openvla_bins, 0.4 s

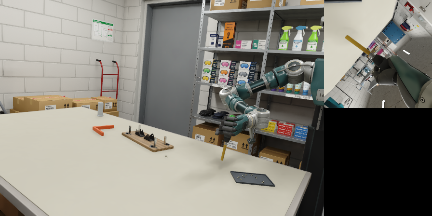R 209 76 1004, -98 -8 18, -20 33 -92, 0, tips 35 64 102, 20 38 67, 6 37 67, -9 34 61, -22 33 58. Base. Camera 420, 9 -98 -18

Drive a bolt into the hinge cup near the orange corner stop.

161 148 88 119 101 116 0 128 128 128 128 128 128 128 128 128 128 128 128 128 128 128 128 128 128
